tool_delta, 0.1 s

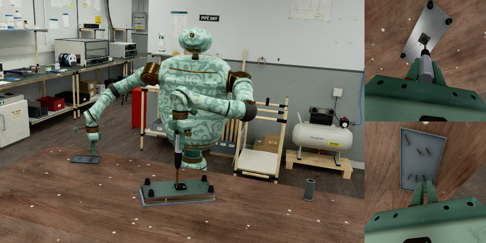R -454 717 1711, 0 100 0, -41 0 91, 10. L 12 505 1329, 1 100 0, 55 0 -83, 29. Base. Camera 1515, 2 29 96, 100 -5 0

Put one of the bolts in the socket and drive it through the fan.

R500500500 L501500499500500500490 B500500500
